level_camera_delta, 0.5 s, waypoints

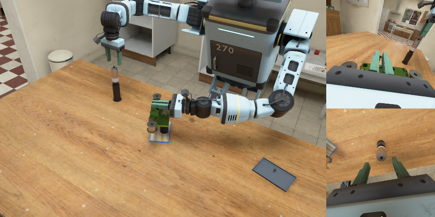R -230 621 1184, -1 100 0, -85 -1 53, 59. L -20 676 902, -99 5 16, 16 0 99, 8. Base. Camera 861, 2 61 79, 100 -3 0

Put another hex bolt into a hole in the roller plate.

R500500500 L505513546500487500492
